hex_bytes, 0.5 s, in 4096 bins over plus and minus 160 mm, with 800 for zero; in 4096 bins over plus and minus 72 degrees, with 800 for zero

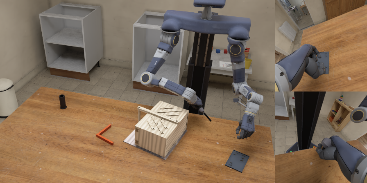R 379 1140 1610, -14 96 26, 81 -4 58, 0, tips 35 64 103, 20 38 67, 5 37 67, -9 33 63, -22 31 61. L 585 1097 1273, -30 95 3, 15 2 99, 8, tips 17 -31 106, 18 -64 108, 6 -44 74, -10 -40 66, -22 -39 60. Base. Camera 1230, 1 53 85, 100 -2 0

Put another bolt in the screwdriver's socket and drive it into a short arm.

800800800800800800FFF8008008008008008008008008008008008008008008006B471E77F8F978F4C2EA5800800800800800800800800800800800800800800800800800800
